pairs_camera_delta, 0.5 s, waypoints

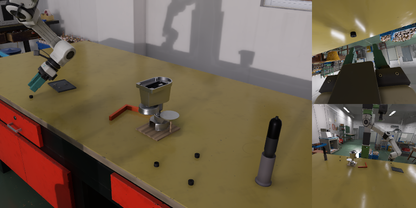R -570 -81 1374, -66 75 -7, 50 36 -79, 46. Base. Camera 1346, 2 -90 -43

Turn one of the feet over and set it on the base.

position x=-27 y=+13 z=+24 rotation rx=+0.5 ry=-1.9 rz=+0.9 | base forward=+0 left=-1 turn_left=+0.0
